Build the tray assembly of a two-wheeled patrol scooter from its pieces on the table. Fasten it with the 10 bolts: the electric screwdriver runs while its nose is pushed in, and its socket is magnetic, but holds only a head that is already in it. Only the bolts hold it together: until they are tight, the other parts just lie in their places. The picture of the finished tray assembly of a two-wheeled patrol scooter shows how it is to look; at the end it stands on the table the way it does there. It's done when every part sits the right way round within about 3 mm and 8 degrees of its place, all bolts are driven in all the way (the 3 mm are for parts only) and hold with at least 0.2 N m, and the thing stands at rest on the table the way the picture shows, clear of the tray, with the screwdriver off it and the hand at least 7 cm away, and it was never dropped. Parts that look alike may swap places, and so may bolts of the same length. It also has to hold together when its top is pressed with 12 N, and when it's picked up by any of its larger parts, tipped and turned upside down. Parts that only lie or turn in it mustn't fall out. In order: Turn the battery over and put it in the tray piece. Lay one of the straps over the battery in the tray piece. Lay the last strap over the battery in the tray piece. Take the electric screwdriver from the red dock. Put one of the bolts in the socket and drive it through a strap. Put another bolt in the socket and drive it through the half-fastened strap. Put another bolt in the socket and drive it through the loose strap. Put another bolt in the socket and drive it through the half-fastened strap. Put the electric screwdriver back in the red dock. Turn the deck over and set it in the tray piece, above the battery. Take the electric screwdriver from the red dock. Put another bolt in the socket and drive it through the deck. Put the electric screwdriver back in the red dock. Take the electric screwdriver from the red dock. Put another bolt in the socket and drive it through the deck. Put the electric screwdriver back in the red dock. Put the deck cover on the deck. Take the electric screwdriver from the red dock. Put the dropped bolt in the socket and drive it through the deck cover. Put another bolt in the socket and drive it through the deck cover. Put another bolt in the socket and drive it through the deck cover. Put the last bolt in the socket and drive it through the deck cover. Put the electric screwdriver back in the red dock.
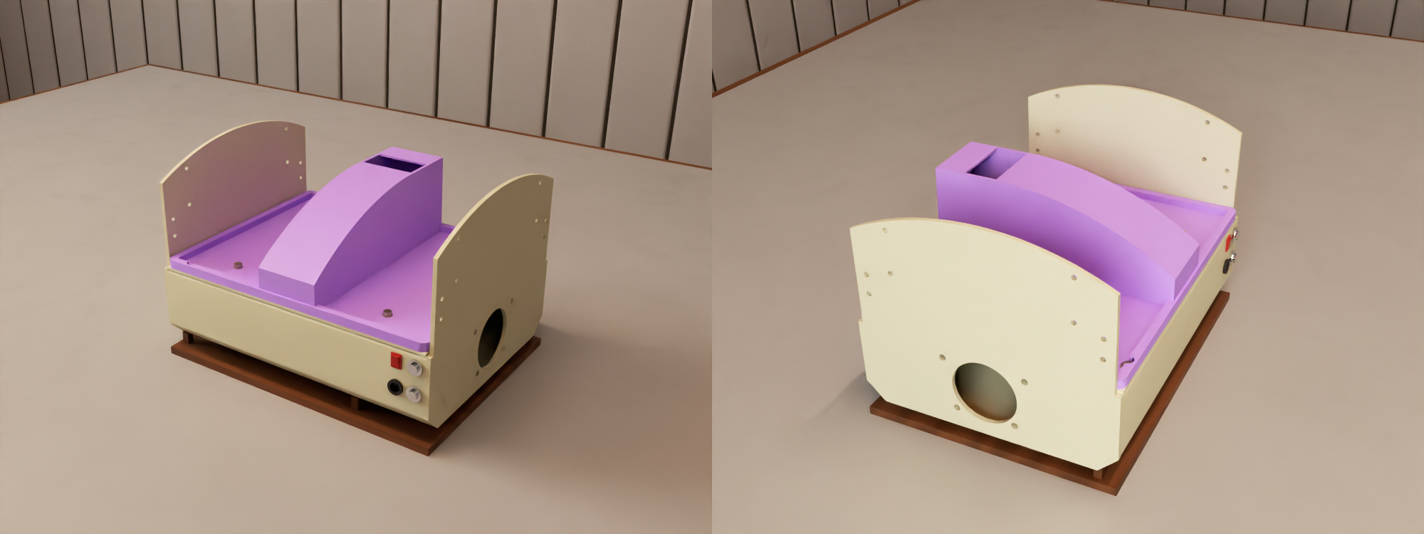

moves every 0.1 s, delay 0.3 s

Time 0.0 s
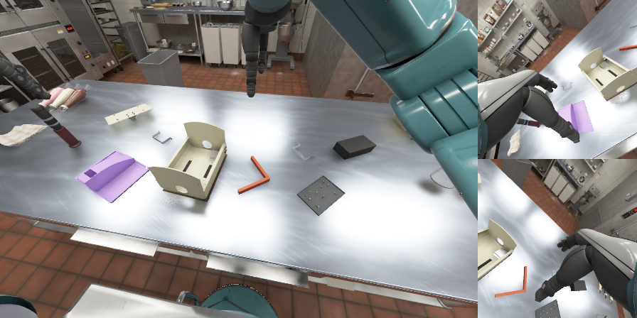C548 R507535337500600500517500599096t515488623i521606624m504606625e562524293 L402536310500600500483500401096t515512623i521394624m504394625e365545257 E509549

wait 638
B504500500
B516500500
B527500500
B530500499
B520500499
hold
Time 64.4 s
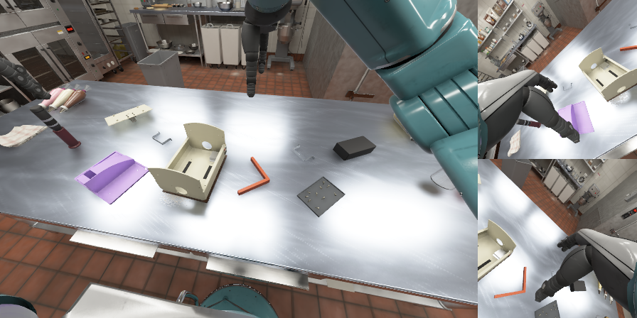C548 R507534338500600501517499599096t515488623i521606624m504606625e562525294 L402536310500600500483500401096t515512623i521394624m504394625e366545258 E509549

hold
hold
hold
hold
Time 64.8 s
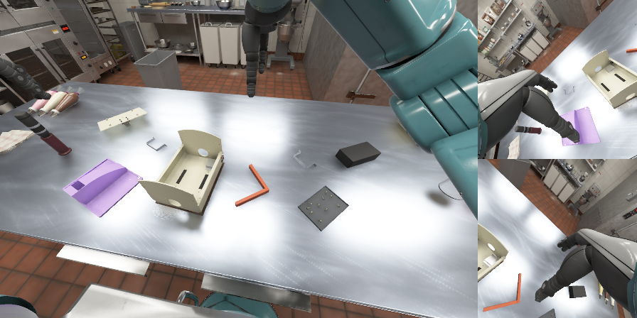C548 R507535337500600500517500599096t515488623i521606624m504606625e562524292 L402536310500600500483500401096t515512623i521394624m504394625e365544256 E509549

hold
hold
hold
hold
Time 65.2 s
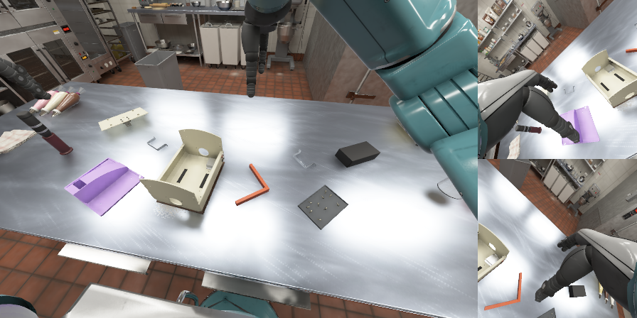C548 R507535337500600500517500599096t515488623i521606624m504606625e562524292 L402536310500600500483500401096t515512623i521394624m504394625e365545257 E509549

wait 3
E498499
E482495
E452488
E418479
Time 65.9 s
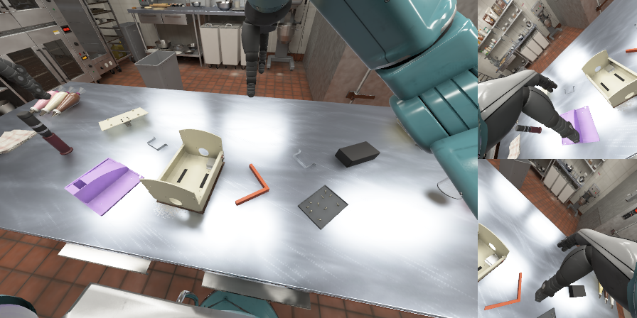C548 R507535337500600500517500599096t515488623i521606624m504606625e562524293 L402536310500600500483500401096t515512623i521394624m504394625e365545257 E509549

E392473
E381470
E388471
E412477
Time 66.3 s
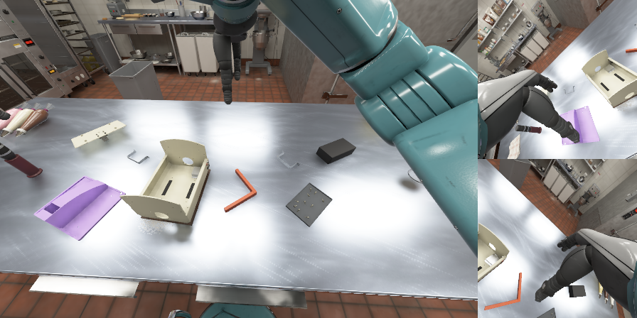C546 R489535337500600500500500600096t515488623i521606624m504606625e551525302 L390537292500600500500500400096t515512623i521394624m504394625e363546233 E500546

E447486
hold
hold
hold
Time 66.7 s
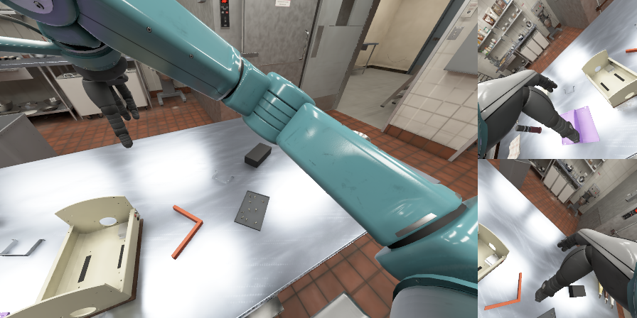C539 R441538319500600500454500589096t515488623i521606624m504606625e511528317 L374540233500600500546500411096t515512623i521394624m504394625e377548169 E472539

hold
hold
hold
hold
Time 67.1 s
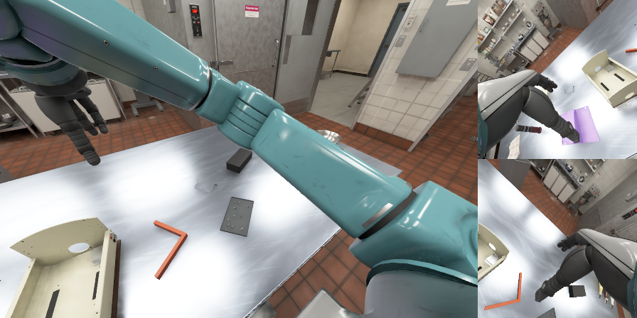C537 R433538313500600500446500584096t515488623i521606624m504606625e504528317 L374540222500600500554500416096t515512623i521394624m504394625e383549158 E467538

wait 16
R501501502
R506507510501499499500e511501509
R512514519501497499500e522501516
R519521528501496499500e534501523
R523526533502495498500t500501500e541501524
R524529536502495497500t500507502i500496501m500497500
R524526536502494498500t500517504i500489503m500493501
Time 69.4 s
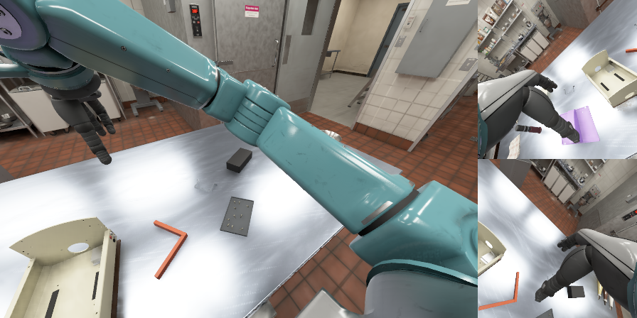C537 R436541318501600501444499583096t515488623i521606624m504606625e508529321 L374540222500600500554500416096t515512623i521394624m504394625e383549158 E467538

R525528535502494498500t500499500i500499500m500499500e536519516
R525528536502495498500i500503499
R524528536502495498500
R523529536502494498500
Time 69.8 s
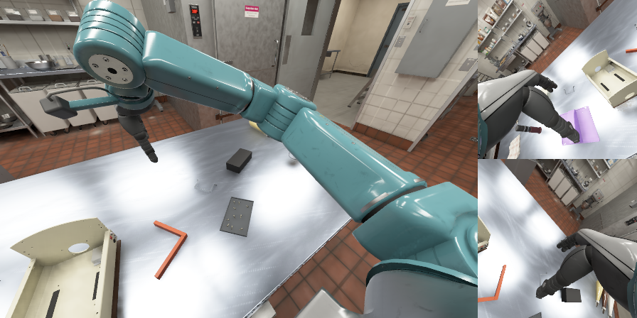C537 R444552330504600504439499579096t515492624i521603625m504604625e524533330 L374540222500600500554500416096t515512623i521394624m504394625e383549158 E467538

R524529536502495498500i500501500
R524529535502495498500
R523528535503495498500
R523528535503495498500e526510500
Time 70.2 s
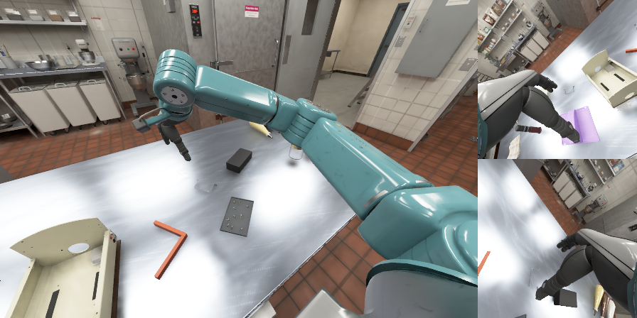C537 R456565348506599508431498573096t515490624i521603625m504604625e539541334 L374540222500600500554500416096t515512623i521394624m504394625e383549158 E467538

R523527536502494498500
R523527537502494498500
R523529537503495498500
R524529536503495498500
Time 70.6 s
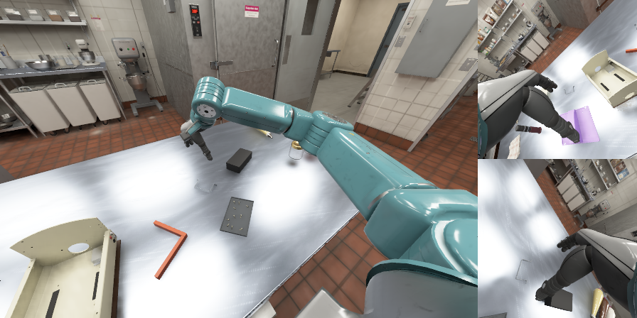C537 R467578363509599512426498567096t515489623i521604625m504604625e551547335 L374540222500600500554500416096t515512623i521394624m504394625e383549158 E467538

R525528536503495498500
R526526536503495498500
R525527537502494498500
R524527538502494498500
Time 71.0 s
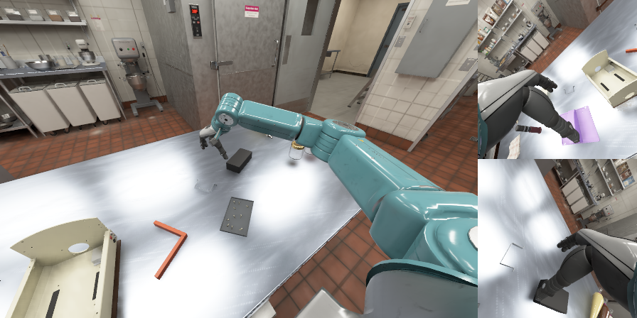C537 R477590379511598516420499561096t515489623i521604625m504604625e559552334 L374540222500600500554500416096t515512623i521394624m504394625e383549158 E467538

R524528536503495498500
R523526532503495498500
R518521525502496498500
R511514517502498499500
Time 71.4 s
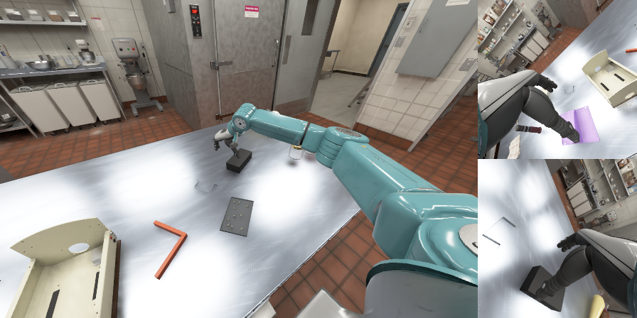C537 R488601395512597520416500554096t515489623i521604625m504604625e562556333 L374540222500600500554500416096t515512623i521394624m504394625e383549158 E467538

R505507508
hold
hold
R500499500
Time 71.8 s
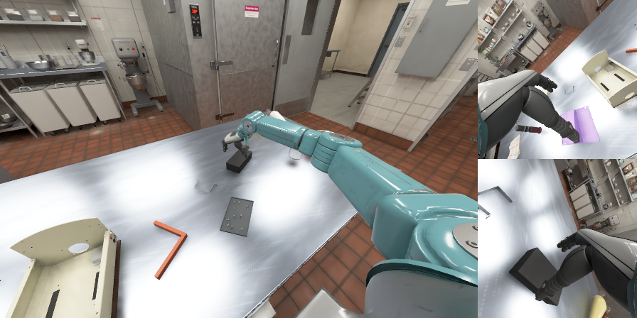C537 R496611406514596524413500549096t515489623i521604625m504604625e560559333 L374540222500600500554500416096t515512623i521394624m504394625e383549158 E467538

hold
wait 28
R501505502
R502513504
R502519505e494504500
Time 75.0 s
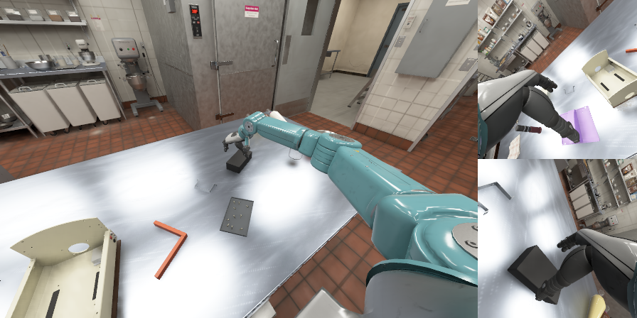C537 R496611407514596524413500549096t515489623i521604625m504604625e560560333 L374540222500600500554500416096t515512623i521394624m504394625e383549158 E467538

R502519504500499500500
R503516504
R504515503
R503513503
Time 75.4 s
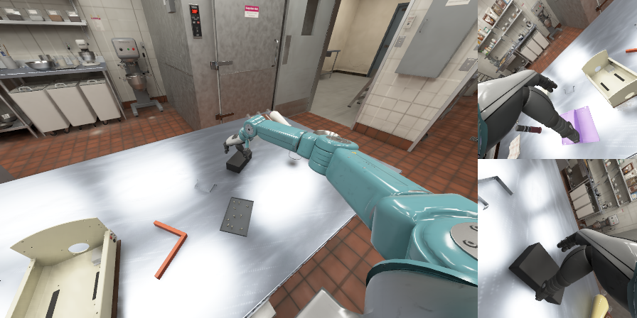C537 R497616408514596524413500549096t515489623i521604625m504604625e558561332 L374540222500600500554500416096t515512623i521394624m504394625e383549158 E467538

R502512502
R502509501
R501504501
hold
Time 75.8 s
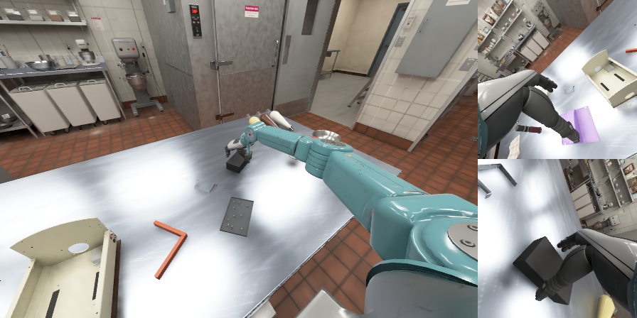C537 R498622410513596525412500548096t515489623i521604625m504604625e556563332 L374540222500600500554500416096t515512623i521394624m504394625e383549158 E467538

hold
hold
hold
hold
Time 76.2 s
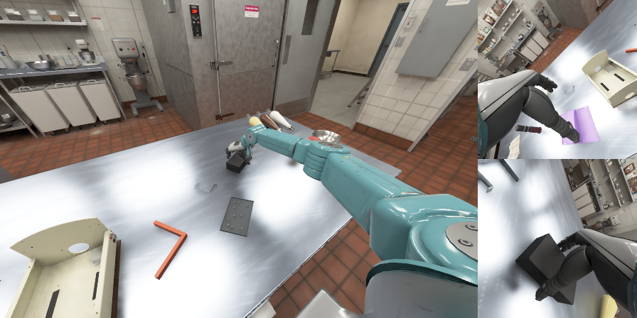C537 R499624410513596525412500548096t515489623i521604625m504604625e555564332 L374540222500600500554500416096t515512623i521394624m504394625e383549158 E467538

Rt500507501i500496501m500496500
Ri500495501m500495500
Rt500506500i500495500m500495500
Rt500505500i500496500m500495500
Rt500505500i500497500m500495500
Rt500505500i500496500m500495500
Rt500505500m500495500
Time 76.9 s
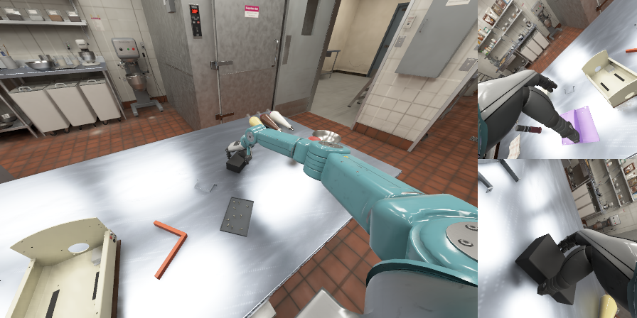C537 R499624410513596525412500548087t515497624i521598626m504599625e555564332 L374540222500600500554500416096t515512623i521394624m504394625e383549158 E467538

Rt500505500i500497500m500495500
Rt500505500i500496500m500495500
R500500500t499500500m500495500
Rt500499500i500496500m499500500
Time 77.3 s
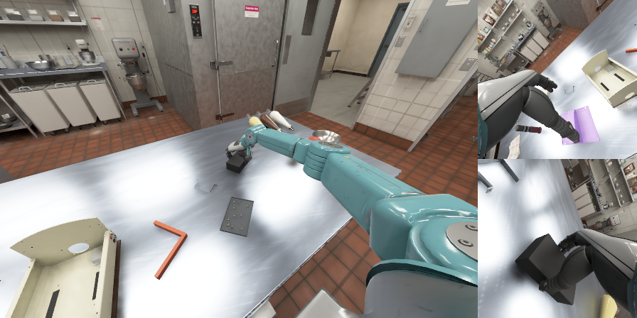C537 R499624410513596525412500548076t515502624i521593626m504593625e555564332 L374540222500600500554500416096t515512623i521394624m504394625e383549158 E467538

Rt500514500i500494500m500496500
Rt502533497i500483500m500490499
Rt503548490i499472498m501484498
hold
Rt503546489i499470496m500482497
hold
hold
Ri499470497
Rt503547489
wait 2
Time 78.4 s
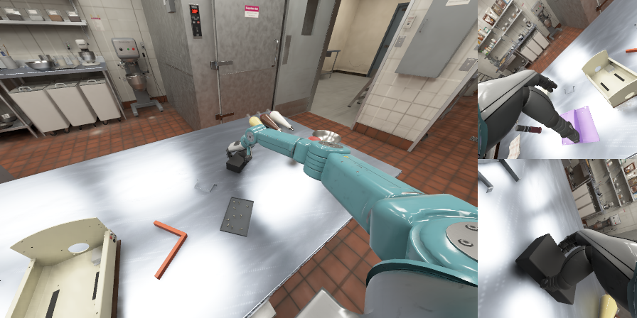C537 R499624410514596524412500548069t515506625i521590626m504590625e555564332 L374540222500600500554500416096t515512623i521394624m504394625e383549158 E467538

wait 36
E509501
E533504
E564508
E590510
E599511
E587510
E558506
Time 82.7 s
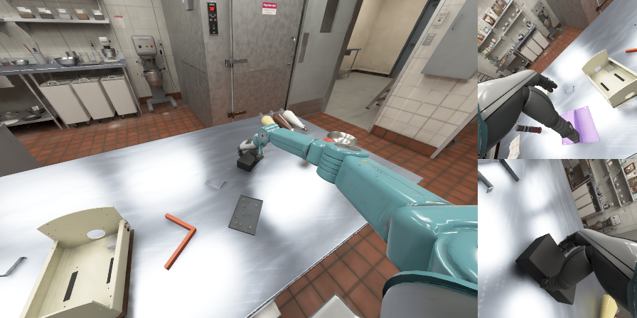C538 R520624409516596523419500558069t515506625i521590626m504590625e567564324 L374540237500600500544500410096t515512623i521394624m504394625e375548172 E474539

hold
hold
hold
Rt503546489
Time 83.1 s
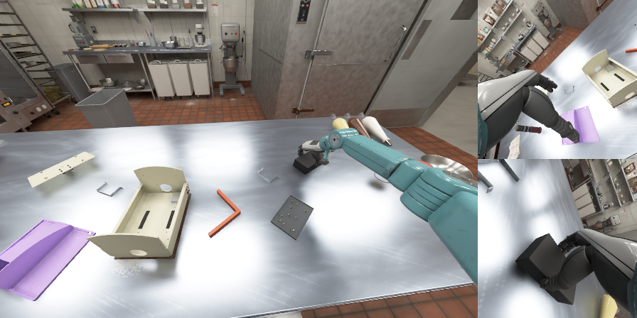C541 R586623388524596515446500584069t515506625i521590626m504590625e598563292 L386539283500600500507500400096t515512623i521394624m504394625e363547223 E496541

hold
hold
Rm501483498
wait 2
R500494500
R500483501
R499472500499501501500 L499500500
R497467496497503501500t502546489m500482497 L499500499
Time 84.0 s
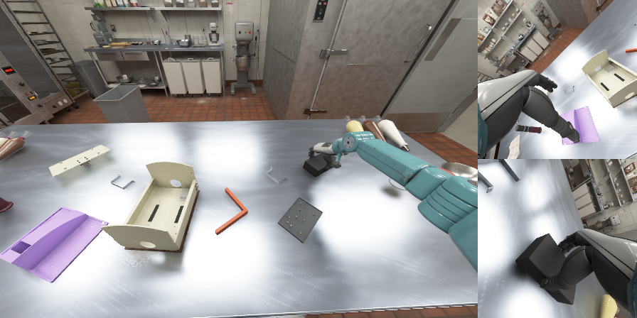C541 R592623385524596514450500586069t515506625i521590626m504590625e600563288 L389539288500600500503500400096t515512623i521394624m504394625e363547228 E498541

R492470493495506502500
R485473490492509503500
R480475488489511504500
R476475488489512506500
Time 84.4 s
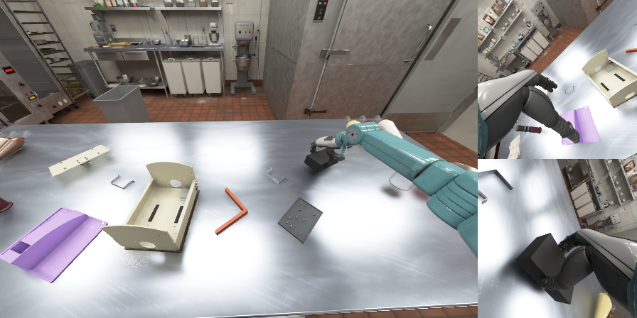C541 R591614384523597511451501587069t515506625i521590626m504590626e602559288 L388539288500600500503500400096t515512623i521394624m504394625e363547228 E498541

R474477487490512508500
R472481487491512510500e497490504
R471484486492511511500
R472484485493511512500
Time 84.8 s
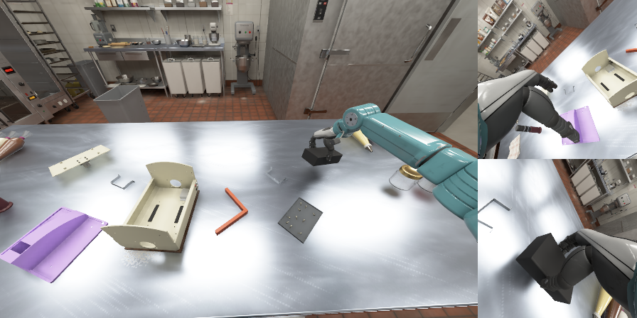C541 R583604379517598495465511593069t515506625i521590626m504590625e602554290 L388539288500600500503500400096t515512623i521394624m504394625e363548228 E498541

R473484484493511513500
R474485484493511513500
R473486483493511513500
R472485484493511512500
